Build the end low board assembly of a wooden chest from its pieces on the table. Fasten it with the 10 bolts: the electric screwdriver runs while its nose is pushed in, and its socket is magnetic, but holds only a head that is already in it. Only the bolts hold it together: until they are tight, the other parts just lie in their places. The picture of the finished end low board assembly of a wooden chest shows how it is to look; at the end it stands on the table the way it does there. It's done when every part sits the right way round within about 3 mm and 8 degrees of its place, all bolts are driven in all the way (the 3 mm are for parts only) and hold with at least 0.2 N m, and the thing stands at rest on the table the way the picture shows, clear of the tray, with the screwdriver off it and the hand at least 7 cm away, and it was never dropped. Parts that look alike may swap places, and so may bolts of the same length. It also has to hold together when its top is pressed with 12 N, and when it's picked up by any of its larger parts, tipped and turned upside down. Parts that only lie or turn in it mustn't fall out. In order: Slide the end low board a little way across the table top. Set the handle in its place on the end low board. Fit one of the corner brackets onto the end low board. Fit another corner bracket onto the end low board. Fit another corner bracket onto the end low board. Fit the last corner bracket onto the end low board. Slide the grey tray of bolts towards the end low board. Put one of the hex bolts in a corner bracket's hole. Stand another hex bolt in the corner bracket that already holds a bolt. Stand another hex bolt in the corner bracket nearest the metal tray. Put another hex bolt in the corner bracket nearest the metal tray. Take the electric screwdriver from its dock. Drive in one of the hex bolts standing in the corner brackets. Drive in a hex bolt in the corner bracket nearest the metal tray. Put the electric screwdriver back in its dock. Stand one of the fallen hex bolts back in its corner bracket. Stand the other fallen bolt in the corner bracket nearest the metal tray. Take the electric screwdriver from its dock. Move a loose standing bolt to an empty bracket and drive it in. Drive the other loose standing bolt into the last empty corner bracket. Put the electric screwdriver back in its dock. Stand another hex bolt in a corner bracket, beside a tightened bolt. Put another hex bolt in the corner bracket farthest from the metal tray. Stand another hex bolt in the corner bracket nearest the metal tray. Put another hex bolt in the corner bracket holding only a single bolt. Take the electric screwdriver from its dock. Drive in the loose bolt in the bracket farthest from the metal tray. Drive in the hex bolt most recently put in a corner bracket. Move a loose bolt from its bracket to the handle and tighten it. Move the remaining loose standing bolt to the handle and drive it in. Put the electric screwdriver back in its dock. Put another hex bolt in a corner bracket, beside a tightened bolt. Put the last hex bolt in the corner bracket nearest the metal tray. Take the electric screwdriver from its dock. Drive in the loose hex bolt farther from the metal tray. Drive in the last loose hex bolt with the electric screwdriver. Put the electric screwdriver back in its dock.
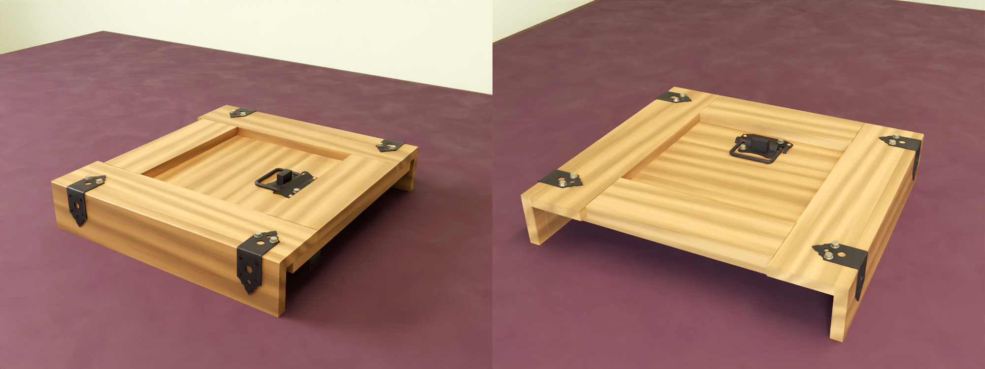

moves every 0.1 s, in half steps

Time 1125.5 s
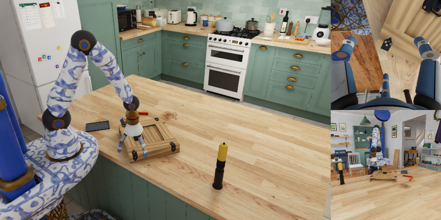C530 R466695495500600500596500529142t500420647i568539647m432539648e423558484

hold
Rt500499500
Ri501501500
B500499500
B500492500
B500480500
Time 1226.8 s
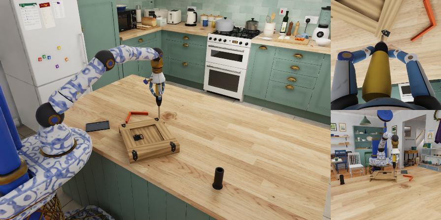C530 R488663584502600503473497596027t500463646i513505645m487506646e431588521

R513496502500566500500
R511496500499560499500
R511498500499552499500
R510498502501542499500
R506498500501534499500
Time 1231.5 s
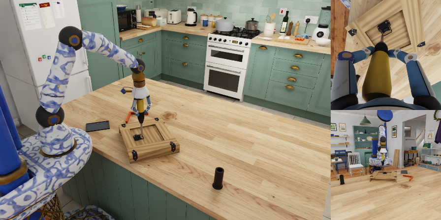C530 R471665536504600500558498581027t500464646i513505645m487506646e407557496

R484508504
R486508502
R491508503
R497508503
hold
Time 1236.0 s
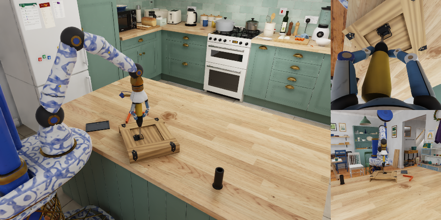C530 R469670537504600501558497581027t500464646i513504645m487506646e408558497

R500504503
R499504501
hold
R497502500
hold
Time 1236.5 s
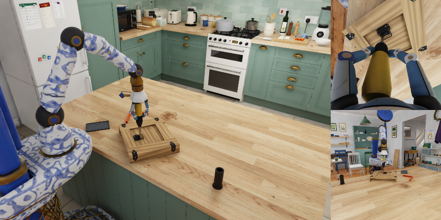C530 R469671537504600500558498581027t500464646i513504645m487506646e408558498

R500504500i480479481
R501504499
R501504499
hold
hold
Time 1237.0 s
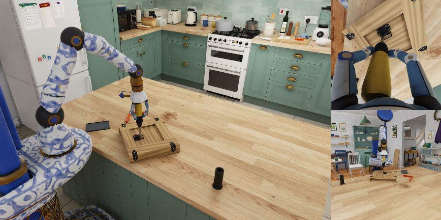C530 R469671537504600500558497581027t500464646i513504645m487506646e408558498

R500504500
hold
hold
hold
R500504500
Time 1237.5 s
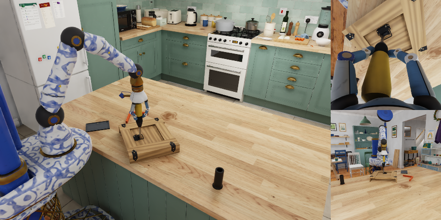C530 R469671537504600500558497581027t500464646i513504645m487506646e408558498

hold
hold
Ri476481481m520472477
R499504501i471483480m516471478
hold
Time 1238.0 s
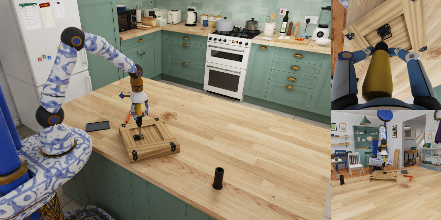C530 R468671537504600500558498581027t500464646i517503645m492507645e408558498

hold
hold
R501504501
hold
Ri473482480
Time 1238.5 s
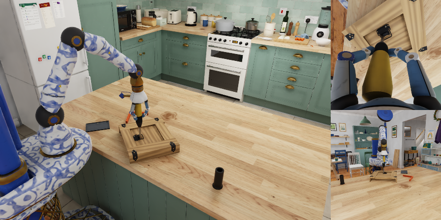C530 R468671537504600500558498581027t500464646i516503645m491507645e408558498

hold
Rm519471477
hold
hold
R501504499
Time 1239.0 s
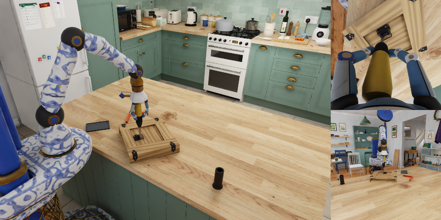C530 R468671537504600500558498581027t500464646i515504645m490507646e408558498

Ri474482479
hold
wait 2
Ri473482479m519472477
hold
hold
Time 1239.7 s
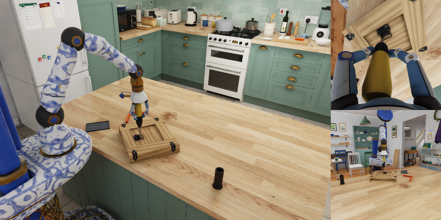C530 R469671537503600500558498581027t500464646i514505645m488506646e408558498

hold
Rm521472477
Ri475481480
hold
hold
hold
Rt500538481
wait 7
Ri476481480
hold
hold
hold
hold
hold
R500502500
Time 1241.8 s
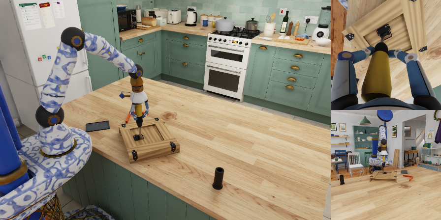C530 R469671537504600500558498581027t500464646i513505645m487506646e408558498

R500498500
R500494500
R499492499
R499484499
R500468500
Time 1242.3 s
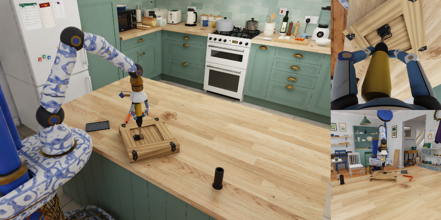C530 R468670537504600501558497581027t500464646i513505645m487506646e407558497

R499456501
R499452501
R500450500
R500448497
R499452499
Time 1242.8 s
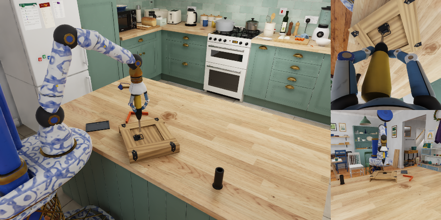C530 R468658537504600501558497581027t500464646i513505645m487506646e403555493

R500456500
R500466500
hold
hold
R499498499
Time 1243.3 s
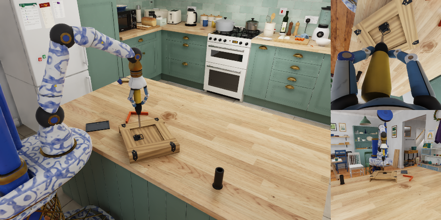C530 R468651537504600501558497581027t500464646i513505645m487506646e401554492

hold
hold
B500499500
B500494500
B500484500
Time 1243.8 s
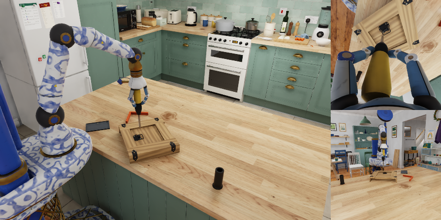C530 R469651536504600500558497581027t500464646i513505645m487506646e401554491

B500473500
B500464500
B500457500
B500452500
B500448501
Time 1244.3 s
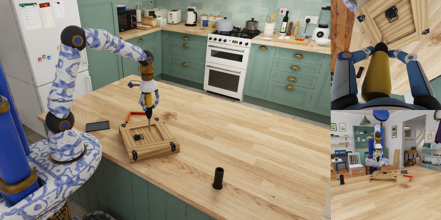C530 R485651524504600500558497581027t500464646i513505645m487506646e417554479

Ri477480481 B500447501
B500449500
B500454500
B500459500
B500467500
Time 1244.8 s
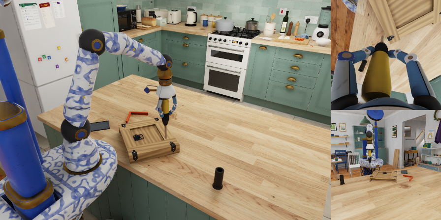C530 R506651509504600501558497581027t500464646i513505645m487506646e438554465

B500477500
B500489500
hold
hold
hold
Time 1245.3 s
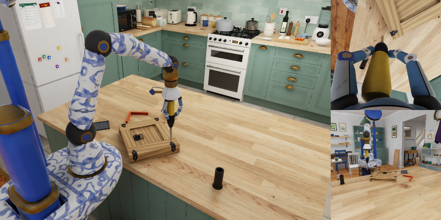C530 R510651506504600501558497581027t500464646i513505645m487506646e443554461

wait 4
Ri478480480
hold
hold
hold
R510496490
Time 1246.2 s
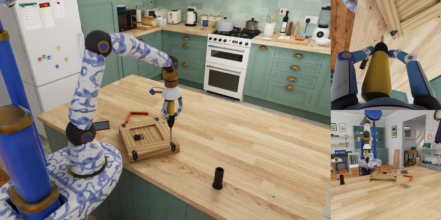C530 R510651506504600501558497581027t500464646i513505645m487506646e443554461

R528494477500502500500
R550494459500504500500m523473477
R564496448500504500500
R574498442500506500500
R579496438499506499500
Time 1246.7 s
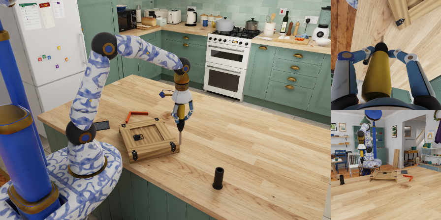C530 R522651497504600501560497580027t500464646i513505645m487506646e450556461

R576496438499506499500
R574496436500506500500i478480481
R573496437500506500500
R573498437499506499500
R573498437499506499500
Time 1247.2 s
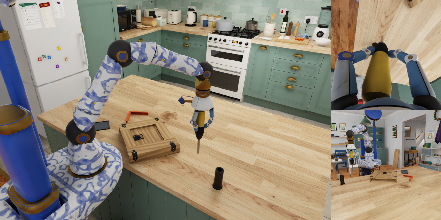C530 R545650478503600500565498576027t500464646i513505645m487506646e463563459

R574496439500506497500
R574496439500506497500
R567496440
R558498448499504499500
R544498462499504499500
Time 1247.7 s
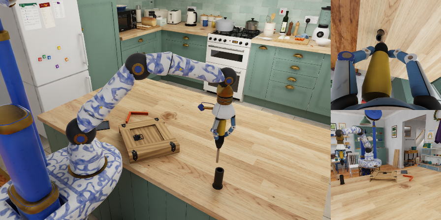C530 R563650462504600500569497573027t500464646i513505645m487506646e478573455

R528496477
R510496490
hold
hold
R500496500
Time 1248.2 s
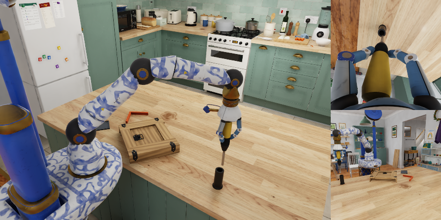C530 R567650459504600500569497572027t500464646i513505645m487506646e481576454

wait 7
Ri479479481
R497498500
R496508498501502501500
R494520497
R494526497500500503500
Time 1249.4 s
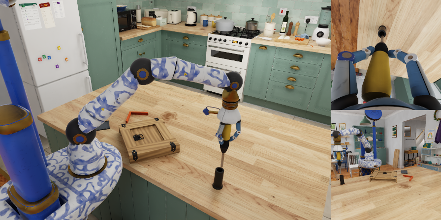C530 R566654459504600500570497571027t500464646i513505645m487506646e481576453

R492526497
R494524497
R497524497
R501524499
R500524500
